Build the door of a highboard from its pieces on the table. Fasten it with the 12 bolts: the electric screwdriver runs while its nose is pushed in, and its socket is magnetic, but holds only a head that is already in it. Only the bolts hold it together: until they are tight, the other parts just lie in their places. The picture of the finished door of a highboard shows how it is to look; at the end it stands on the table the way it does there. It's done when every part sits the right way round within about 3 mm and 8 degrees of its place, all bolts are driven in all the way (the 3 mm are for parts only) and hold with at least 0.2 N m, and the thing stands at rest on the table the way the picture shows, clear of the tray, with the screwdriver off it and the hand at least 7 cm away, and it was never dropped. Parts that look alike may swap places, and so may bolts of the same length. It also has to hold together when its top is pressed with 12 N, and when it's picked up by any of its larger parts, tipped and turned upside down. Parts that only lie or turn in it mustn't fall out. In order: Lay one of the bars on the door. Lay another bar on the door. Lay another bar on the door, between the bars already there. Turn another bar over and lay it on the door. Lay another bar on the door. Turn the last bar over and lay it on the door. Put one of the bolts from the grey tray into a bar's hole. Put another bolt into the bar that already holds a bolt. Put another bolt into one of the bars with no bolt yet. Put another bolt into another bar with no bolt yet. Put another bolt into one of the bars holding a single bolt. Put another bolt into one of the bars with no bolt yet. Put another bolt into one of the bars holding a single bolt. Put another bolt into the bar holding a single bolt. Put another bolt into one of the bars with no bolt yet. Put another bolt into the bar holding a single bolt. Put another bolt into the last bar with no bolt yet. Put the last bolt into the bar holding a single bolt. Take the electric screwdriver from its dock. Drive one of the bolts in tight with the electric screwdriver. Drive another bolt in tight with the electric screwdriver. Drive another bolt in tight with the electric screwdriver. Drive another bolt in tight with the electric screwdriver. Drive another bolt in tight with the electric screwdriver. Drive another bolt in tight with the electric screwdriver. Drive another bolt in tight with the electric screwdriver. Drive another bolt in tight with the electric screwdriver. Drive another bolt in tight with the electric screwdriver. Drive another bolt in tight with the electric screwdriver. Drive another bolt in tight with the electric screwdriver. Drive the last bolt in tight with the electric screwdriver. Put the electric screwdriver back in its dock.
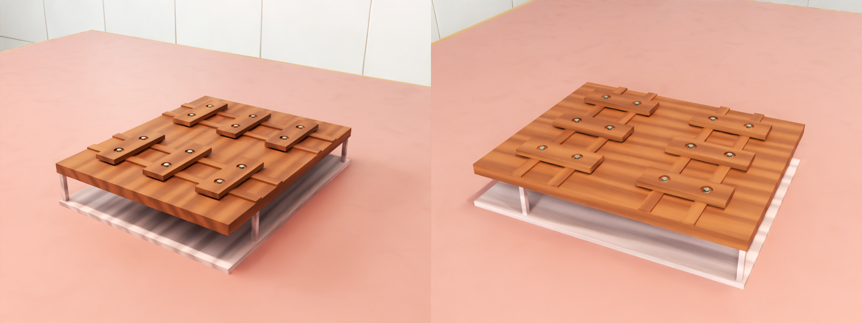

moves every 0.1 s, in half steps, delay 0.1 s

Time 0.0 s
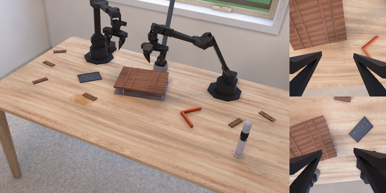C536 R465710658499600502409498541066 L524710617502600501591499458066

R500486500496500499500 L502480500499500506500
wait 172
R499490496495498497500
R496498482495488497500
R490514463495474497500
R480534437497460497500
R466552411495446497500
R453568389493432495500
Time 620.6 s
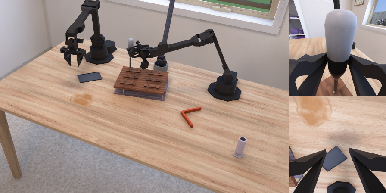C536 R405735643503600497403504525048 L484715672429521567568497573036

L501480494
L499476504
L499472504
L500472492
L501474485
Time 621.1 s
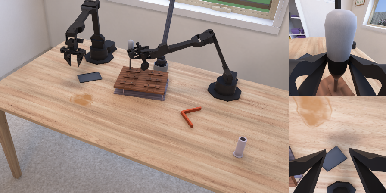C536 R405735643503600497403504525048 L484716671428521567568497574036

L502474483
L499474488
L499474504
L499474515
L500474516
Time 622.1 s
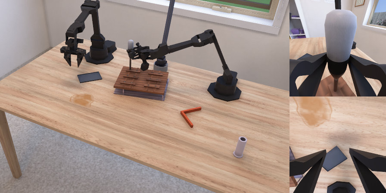C536 R405735643503600497403504525048 L484716671428520567568497573036

L499478504
L498480511
L499480513
L500482510
L501484506
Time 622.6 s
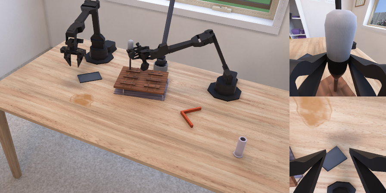C536 R405735643503600497403504525048 L484716671428520566567497574036

L500484502
L500480500
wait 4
L502484502
L504492501
L506500501
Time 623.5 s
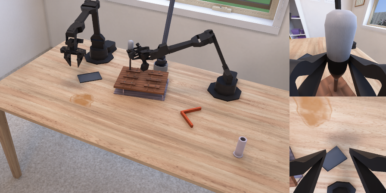C536 R405735643503600497403504525048 L484717671428520567567497574036

L509506502
L509512502
L509516502
L509518504
L509518504
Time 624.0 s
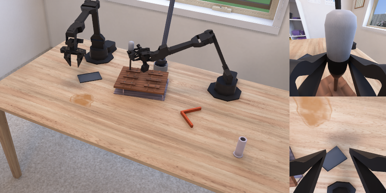C536 R405735643503600497403504525048 L485718670427517566567497574036

hold
hold
L505518505
hold
hold
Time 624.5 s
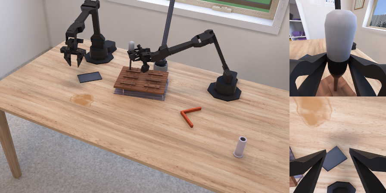C536 R405735643503600497403504525048 L485718670427516566567498574036

hold
hold
hold
L507518505
hold
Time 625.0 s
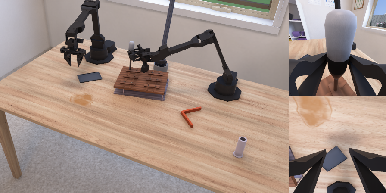C536 R405735643503600497403504525048 L485718670427516566567498574036

hold
L507520505
hold
hold
L507520505
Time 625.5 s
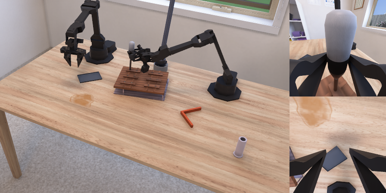C536 R405735643503600497403504525048 L485719670427516566567498574036

hold
L507522505
hold
hold
hold
